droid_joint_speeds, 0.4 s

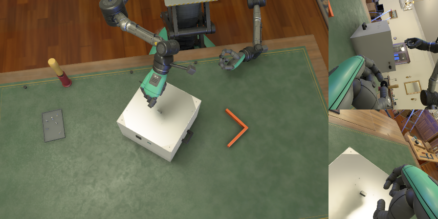R joints 110 39 -79 77 56 -96 70, 664 -262 280, 1 0 -100, 78 -63 1, 13, tips 18 27 106, 17 66 108, 6 43 75, -10 40 66, -21 39 59. L joints 8 27 -12 105 126 -54 23, 437 55 143, -29 -86 43, -88 41 22, 2, tips 17 -34 106, 18 -60 107, 7 -44 68, -10 -41 61, -21 -40 55. Torso joints 185. Base. Camera 1100 -295 1296, -36 5 -93, 14 99 0

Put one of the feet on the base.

[-0.08, 0.14, 0.02, 0.32, 0.00, 0.42, 0.06, 0.87, 0.000, 0.000, 0.000, 0.000, 0.000, 0.000, 0.000, 0.000, 0.000, 0.000, 0.000, 0.000, 0.000, 0.000, 0.000, 0.00, 0.01, 0.00, 0.03, 0.00, 0.01, 0.02, 1.00, 0.000, 0.000, 0.000, 0.000, 0.000, 0.000, 0.000, 0.000, 0.000, 0.000, 0.000, 0.000, 0.000, 0.000, 0.000, -0.005, 0.000, 0.000, 0.000]
